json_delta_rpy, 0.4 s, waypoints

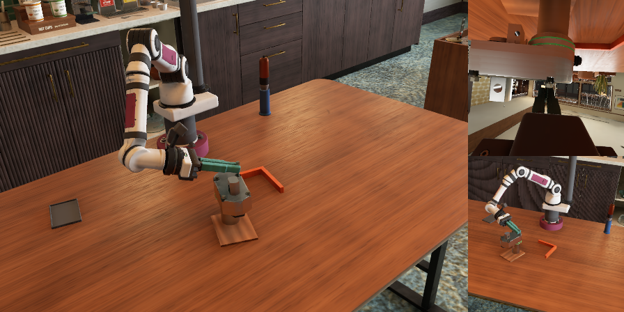R 421 -100 161, 39 87 -31, -91 40 0, 4. Camera 1208 -676 737, -70 52 -49, 61 79 -5

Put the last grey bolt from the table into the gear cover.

{"arm": {"position": {"x": 0.0, "y": 0.0, "z": -4.0}, "rotation": {"roll": -0.5, "pitch": -0.1, "yaw": 0.0}, "grip": 0.00}}
